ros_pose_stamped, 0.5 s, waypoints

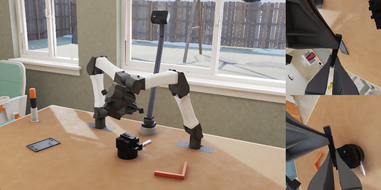R 303 -43 196, 72 25 -65, -30 -74 -60, 10. L 333 -50 213, -22 -81 -54, 72 24 -65, 10. Camera 1555 667 728, -87 -40 -28, -42 91 2
right_pose: {position: {x: 0.3033, y: -0.0427, z: 0.1958}, orientation: {x: -0.869, y: 0.265, z: -0.337, w: 0.245}}
right_gripper: {position: 0.0103}
left_pose: {position: {x: 0.3326, y: -0.0504, z: 0.2126}, orientation: {x: 0.402, y: 0.779, z: -0.469, w: 0.102}}
left_gripper: {position: 0.0101}

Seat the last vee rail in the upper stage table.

right_pose: {position: {x: 0.3037, y: -0.0436, z: 0.1964}, orientation: {x: -0.869, y: 0.265, z: -0.338, w: 0.245}}
right_gripper: {position: 0.0253}
left_pose: {position: {x: 0.3326, y: -0.0504, z: 0.2126}, orientation: {x: 0.402, y: 0.781, z: -0.467, w: 0.104}}
left_gripper: {position: 0.0001}
